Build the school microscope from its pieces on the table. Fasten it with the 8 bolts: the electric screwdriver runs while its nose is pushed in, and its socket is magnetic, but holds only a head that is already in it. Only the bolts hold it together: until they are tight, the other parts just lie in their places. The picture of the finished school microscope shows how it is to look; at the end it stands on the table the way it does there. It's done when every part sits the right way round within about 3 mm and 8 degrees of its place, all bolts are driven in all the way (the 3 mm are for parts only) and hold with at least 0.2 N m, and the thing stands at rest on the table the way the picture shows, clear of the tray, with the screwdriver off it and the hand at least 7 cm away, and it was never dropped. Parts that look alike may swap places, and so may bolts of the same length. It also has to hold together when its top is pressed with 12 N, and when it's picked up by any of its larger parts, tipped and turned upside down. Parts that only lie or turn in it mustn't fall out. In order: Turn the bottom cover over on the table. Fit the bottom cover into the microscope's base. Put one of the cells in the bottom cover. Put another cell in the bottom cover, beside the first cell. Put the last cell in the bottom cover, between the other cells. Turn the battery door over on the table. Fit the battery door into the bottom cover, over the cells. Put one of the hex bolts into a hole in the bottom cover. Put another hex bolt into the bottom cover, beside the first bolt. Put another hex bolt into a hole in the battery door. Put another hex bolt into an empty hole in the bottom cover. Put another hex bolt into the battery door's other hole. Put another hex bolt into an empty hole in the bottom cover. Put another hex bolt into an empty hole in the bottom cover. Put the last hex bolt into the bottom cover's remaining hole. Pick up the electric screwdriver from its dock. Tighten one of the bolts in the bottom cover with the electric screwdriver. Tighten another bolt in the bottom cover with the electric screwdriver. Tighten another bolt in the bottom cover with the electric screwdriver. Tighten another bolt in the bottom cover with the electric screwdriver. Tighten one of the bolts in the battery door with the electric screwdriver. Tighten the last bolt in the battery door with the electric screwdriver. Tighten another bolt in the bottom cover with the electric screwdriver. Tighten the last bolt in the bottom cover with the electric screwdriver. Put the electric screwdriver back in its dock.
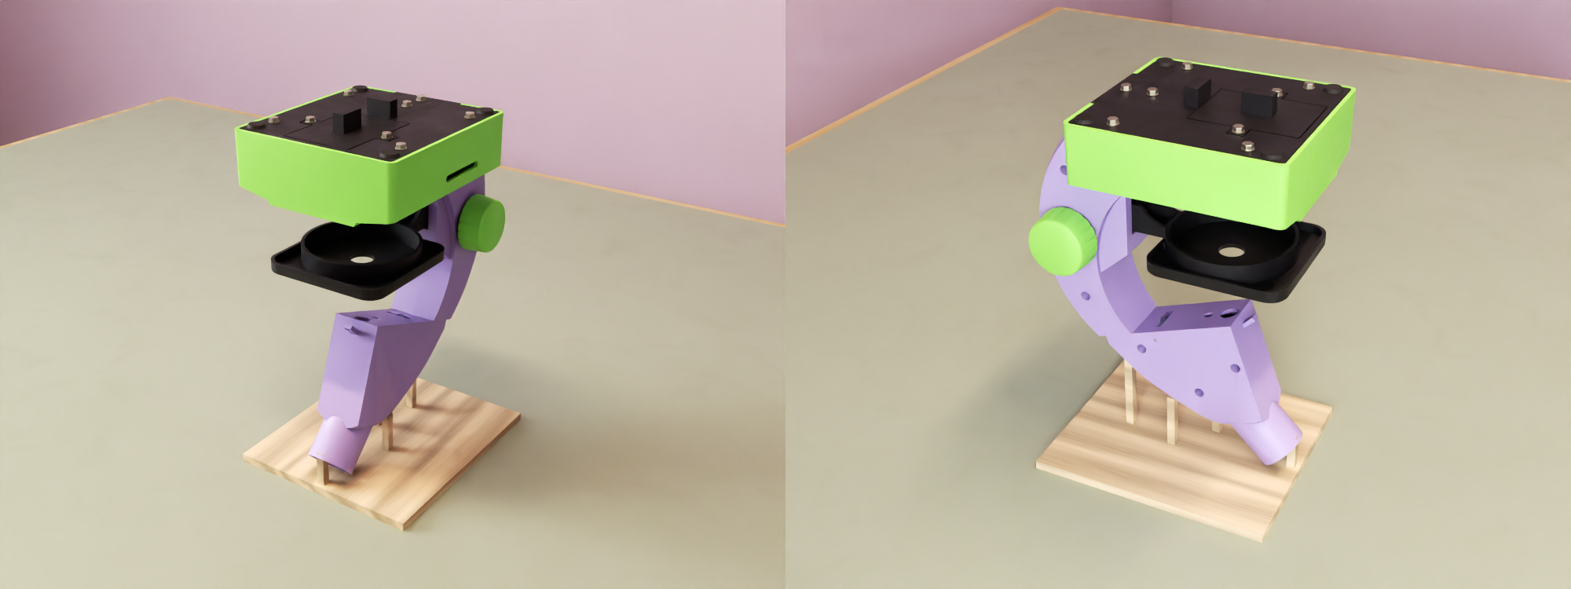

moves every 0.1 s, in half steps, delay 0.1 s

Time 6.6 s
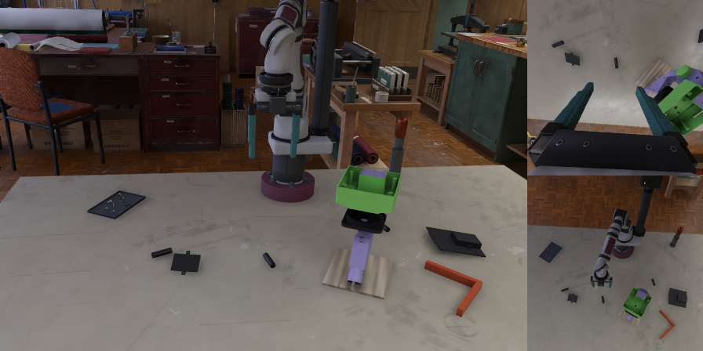C524 R507600503501600500599499513080

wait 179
R507500497500498500500
R518500492497494499500
R538500488494486496500
R559500480491478495500
R582498477488472492500
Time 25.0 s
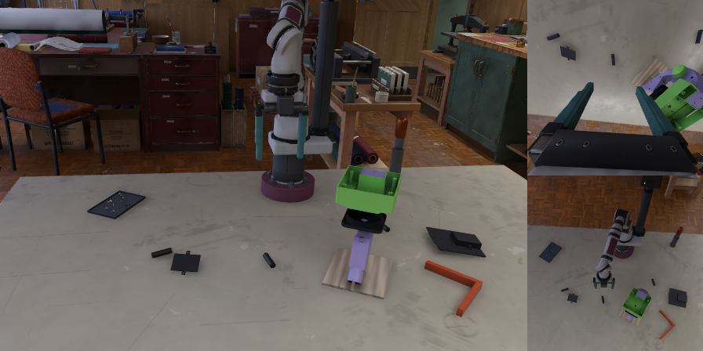C524 R512600501502600497598498520080

R598496474485468491497
R608496477484464489500
R614498480486462489496
R614498487485464487500
R614498491485464487500
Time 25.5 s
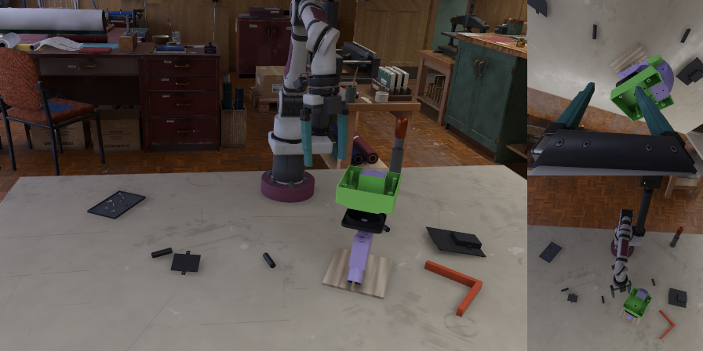C524 R538599495511599488587496548076

R613498498485464487500
R615498504487464486500
R614500511488464483500
R614504515488464483496
R610510521489466485500
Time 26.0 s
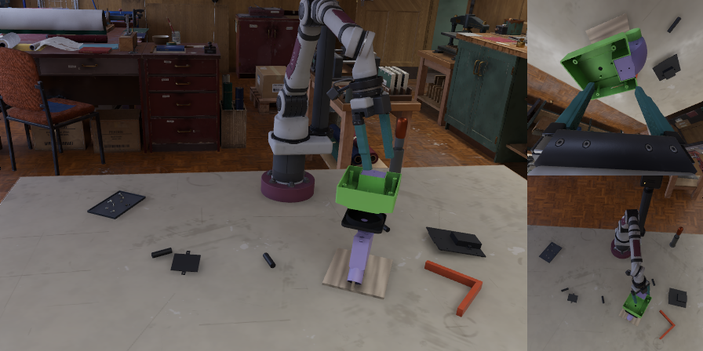C524 R567599496527595483568494573076

R607518525489468485495
R602532529491470484506
R595544532492470486500
R590554535492472486500
R584562537493474488500
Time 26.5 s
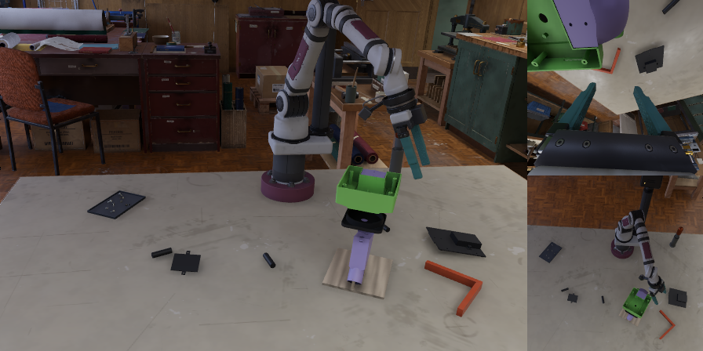C524 R594607503541590485544495589071

R580568539494476487500
R579570540494476487503
R573572542494476487503
R568574544494476487494
R563578544495478489500
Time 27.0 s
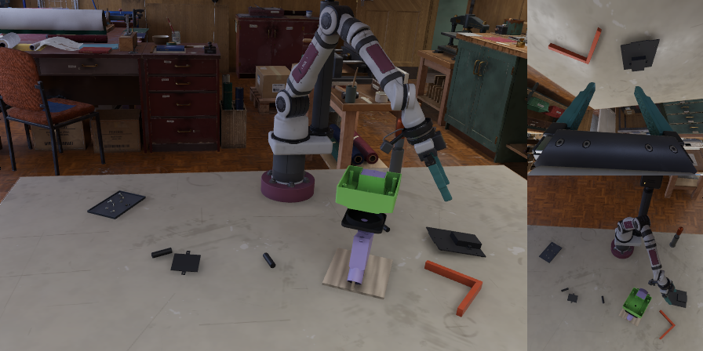C524 R614625513552585490524496597074

R559582544495480489500
R553586542496482491500
R552588543498482490500
R548582540498484490500
R539572533496486491500
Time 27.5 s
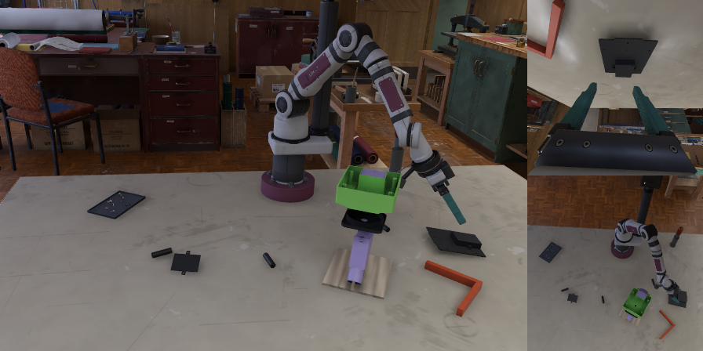C524 R629646524560580498507498600068

R529556526498490495500
R519538518498492496500
R511520510
hold
R500502500
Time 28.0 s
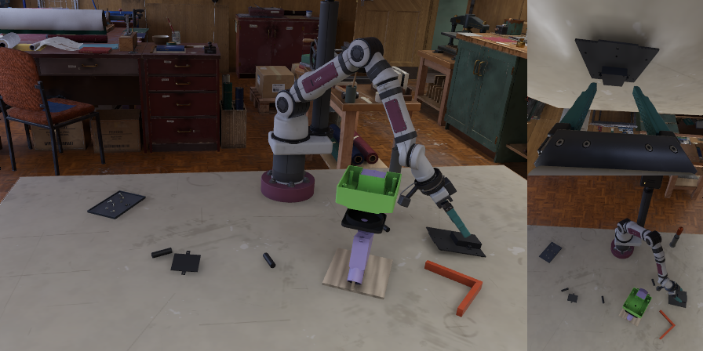C524 R635657529563578501499500600068

hold
hold
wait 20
R500500500502500499503
R502504499
R504512498499500498496
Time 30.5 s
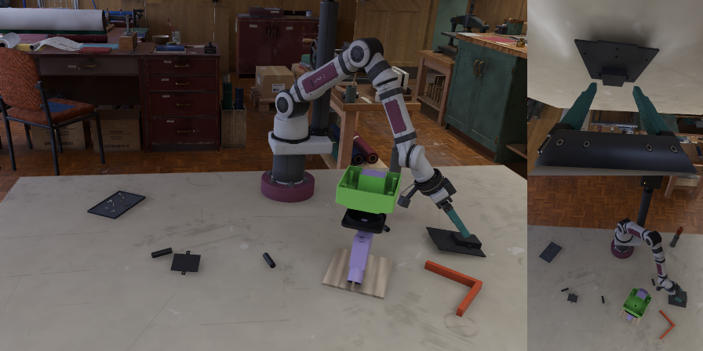C524 R634657529563577501499499600068

R505520498499502498500
R505526496
R503526497
R501524497
R500518500
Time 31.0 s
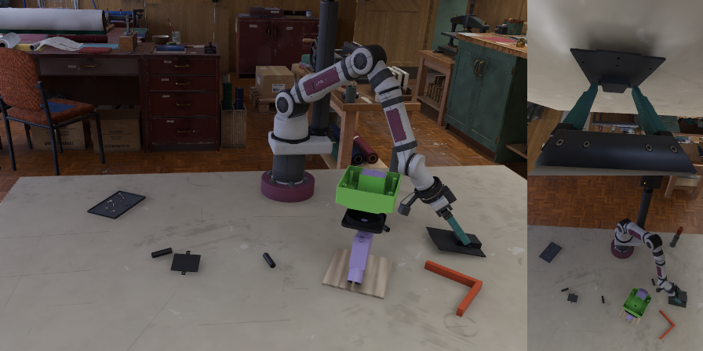C524 R636662529564577501500499600064

R500512500
R500506500
hold
hold
R500500500500502500474
hold
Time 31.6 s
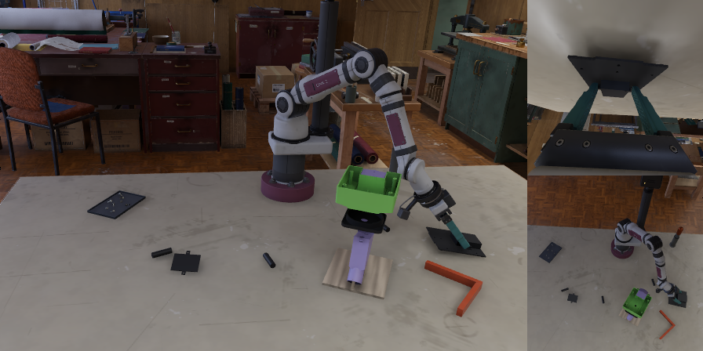C524 R636665529564577501500499600064

R500500500500500500500
hold
hold
hold
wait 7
R500496500501498502500
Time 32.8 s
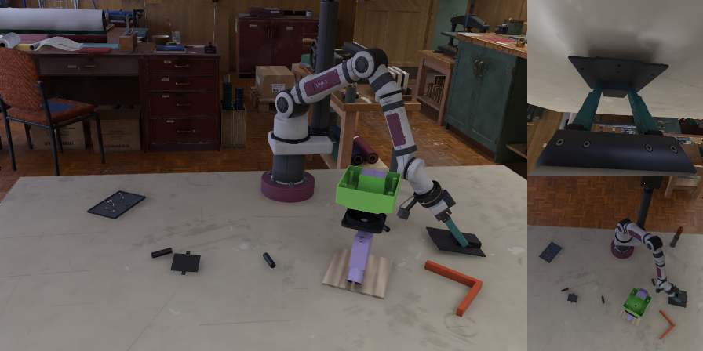C524 R636665529564577500501499600048

R500492500501496502500
R501488497501492506500
R501486497498488510500
R503484497498480516500
R503486497498474521500
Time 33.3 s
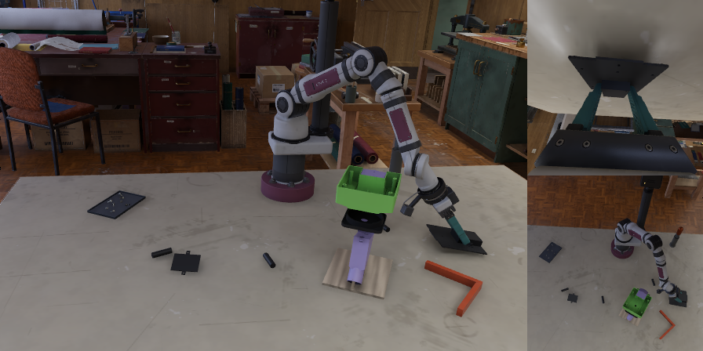C524 R636662528560580504494499600048

R502488495496470526500
R502490495493466529500
R501490493490462533500
R500490491487460534500
R500490489484458533500
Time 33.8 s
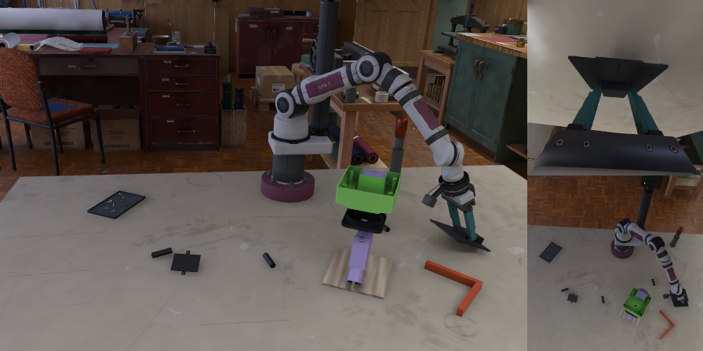C524 R636659527535593514465499594048

R500490489481458532500
R500490491481458530500
R500490491478458529500
R500492491475456528500
R501492493475456527500
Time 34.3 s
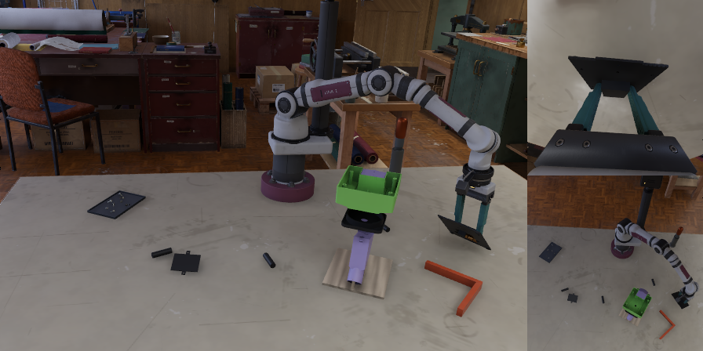C524 R635656524504600505433499575048

R503492492471458524500
R503494492470458522500
R503494492469458518500
R503496492468456516500
R501496493465458515500
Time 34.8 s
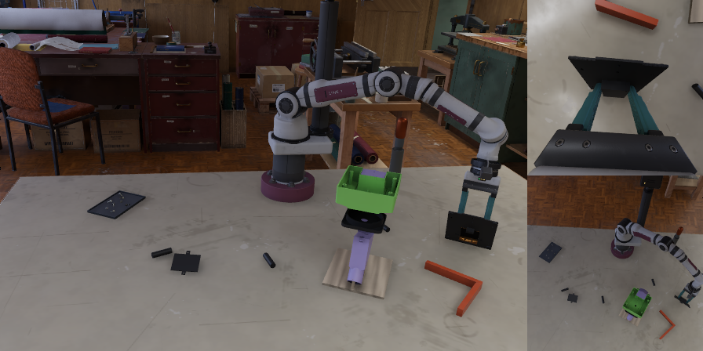C524 R636654521489597477411500545048

R500496491464458513500
R500498491465458509500
R503500492464458507500
R503500492464458503500
R501500493463458501500
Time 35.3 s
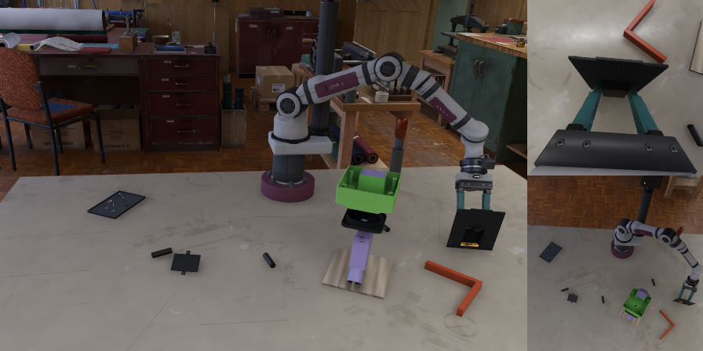C524 R637653518495583444400500508048

R502502495467460499500
R502502495468462497500
R501502493470464496500
R501502493471464493500
R501502493473468492500
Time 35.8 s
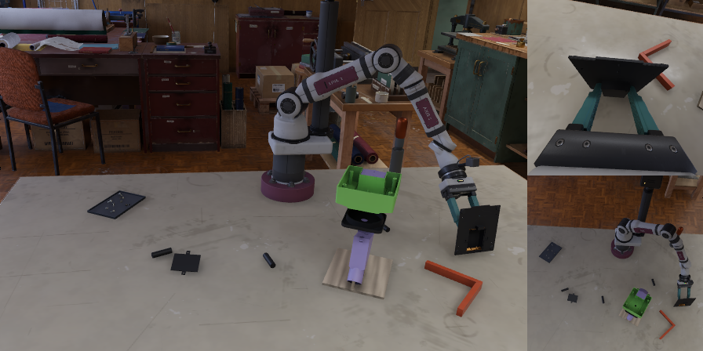C524 R638653517520564426404499474048

R502504495476470491500
R505506496481476491500
R505508498486480493500
R502510499491488495500
R500510500495494498500
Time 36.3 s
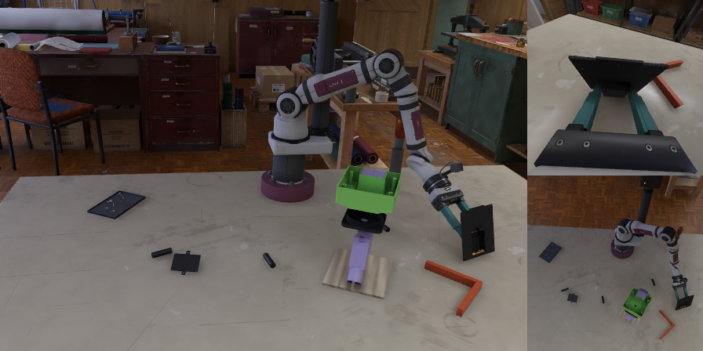C524 R639655516541549423412500453048

R500508500
R500506500
hold
hold
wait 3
R500500500500500500515
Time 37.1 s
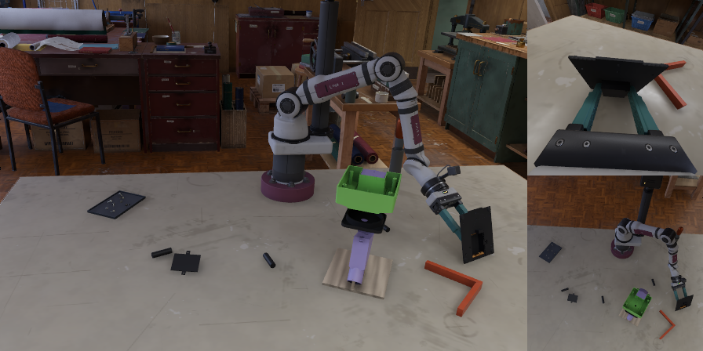C524 R639656516542548423412500452048

R500500500500500500509
hold
hold
hold
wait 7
R499496503
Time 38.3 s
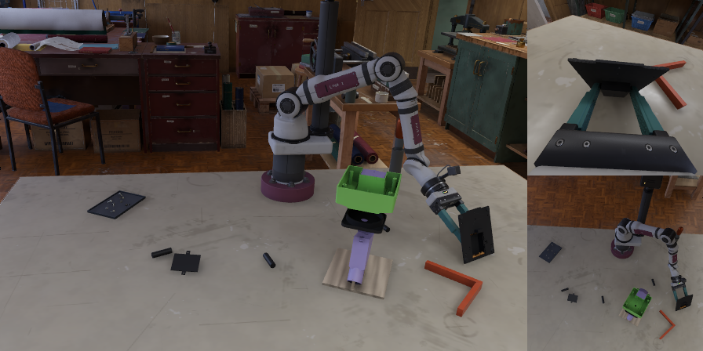C524 R639656516542548423412500452057

R495490509
R491482515
R487476521
R485472526
R484474533
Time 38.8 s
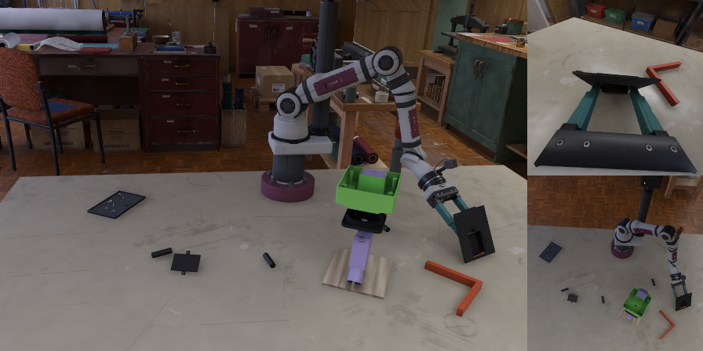C524 R637652520542548423412500452057

R479480538503500501500
R475488544506500504500
R474504544512500508500
R475518544517502510500
R478532540519502509500
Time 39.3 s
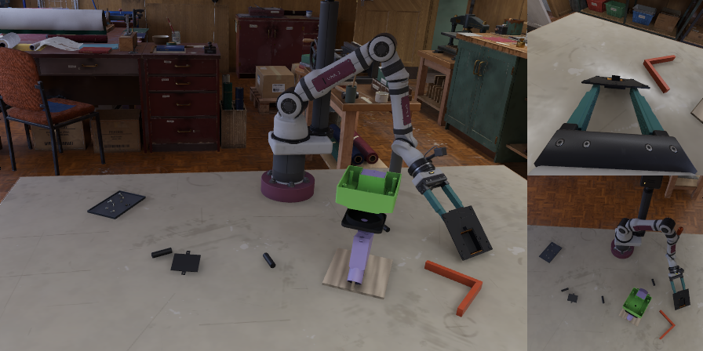C524 R631650530541553426413499452057

R481540537517500508500
R483546531510500507500
R487546525
R489542520
R489534520
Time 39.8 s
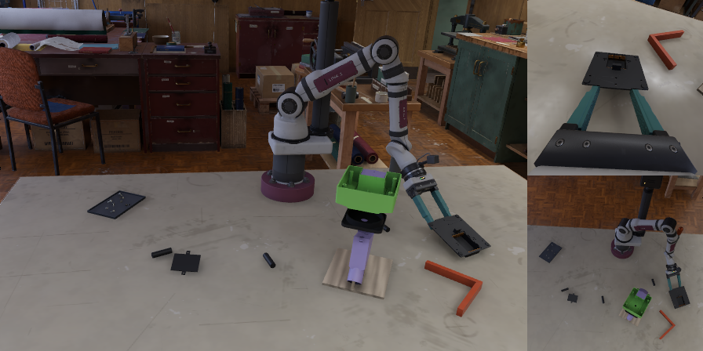C524 R627660538537562431412499452057

R489524520
R487514521
R488508523
R487504521
R490500517
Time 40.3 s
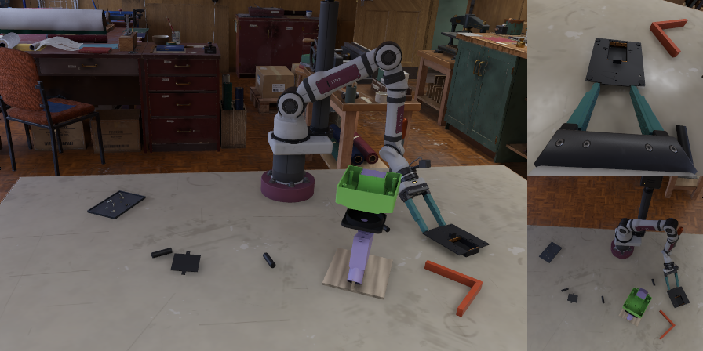C524 R624665544537562431412499452057

R494500511
R498500505
hold
hold
hold
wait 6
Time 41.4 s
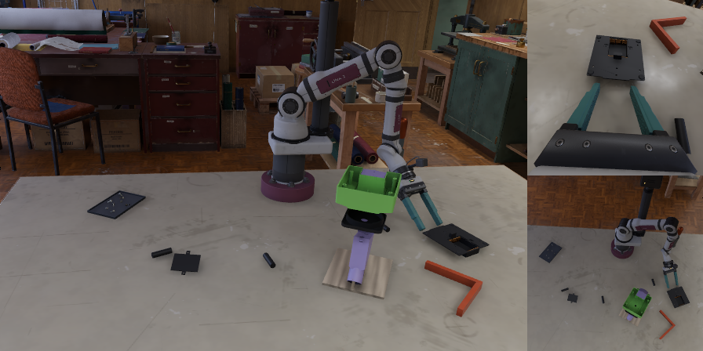C524 R623665546537562431412499452057

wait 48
R499494503
R497486503
R498478505504502498500
R499472503508508494500
R501472502514516487500
R501474497521522482503
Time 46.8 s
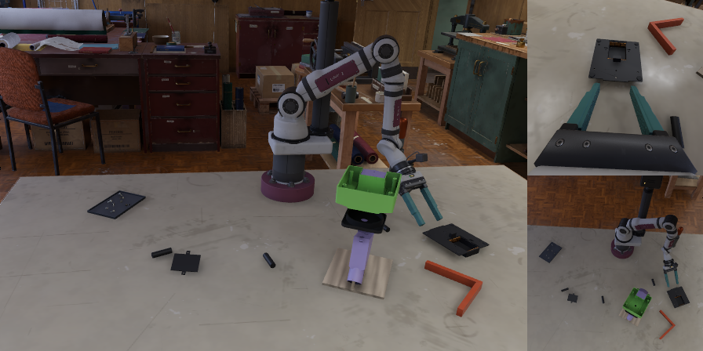C524 R623661546537563432411502454057

R504480494527530477500
R506486489533538475497
R508490488532542473500
R508490488532542473496
R508492488532544473500
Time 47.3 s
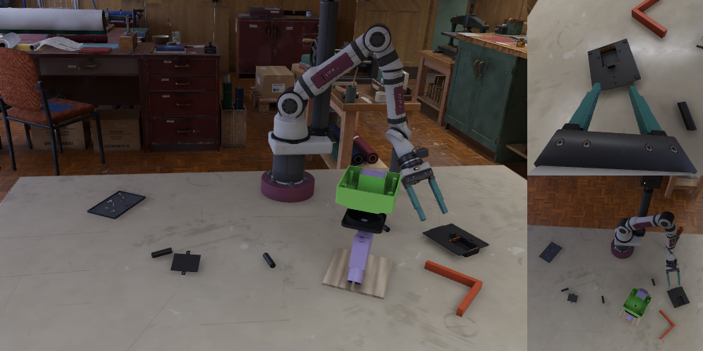C524 R623656544532572438405528484054

R508492488533546475500
R507492490533546477500
R507490490532546477497
R508492488530548478500
R508492488528548479500
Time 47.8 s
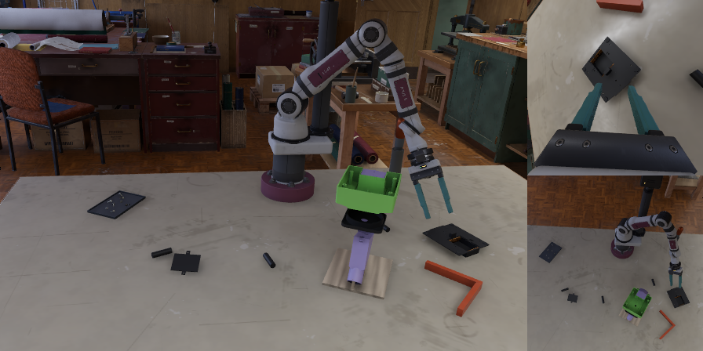C524 R625654542526582449417546532049

R506492489529550481500
R506490489527552482497
R506492489528552483507
R506492489526552484500
R506494489526554484500
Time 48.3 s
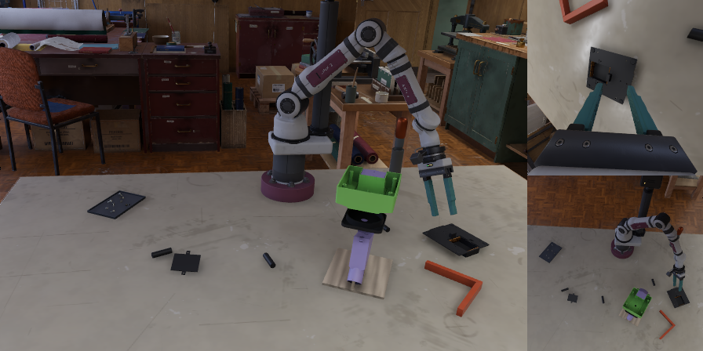C524 R626653539520589460450544574046

R506496489525554487496
R506500489524556490500
R506502489524556490500
R506504489522556490500
R506506489523556492497
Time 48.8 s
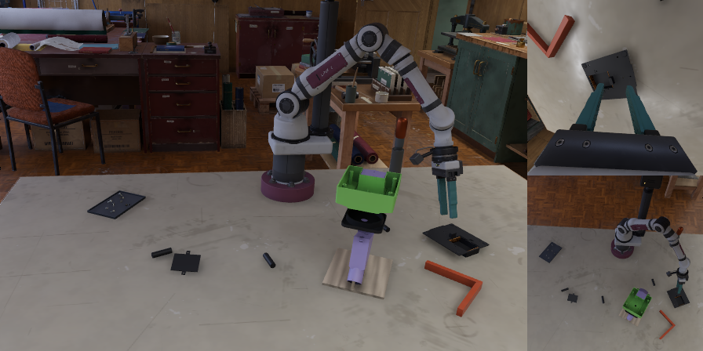C524 R627652536514595472497529596042

R506504489521556493500
R507504486519558494500
R505506487518558496500
R505506487519556498500
R505506487519556498500
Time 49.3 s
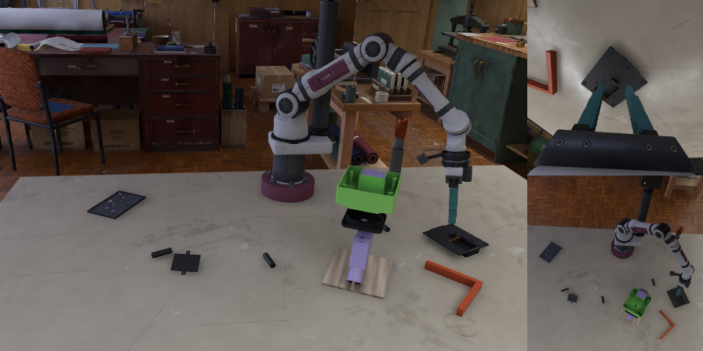C524 R628654534508599485546510588039

R506506489518558501503
R504508489514554502500
R504508489512546503495
R503508492509532500500
R502506495506522499500
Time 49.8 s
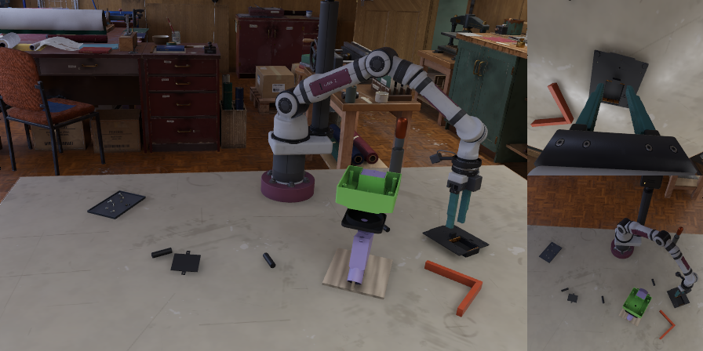C524 R629655531502600497582500557042

R501504497503512501500
hold
hold
hold
hold
hold
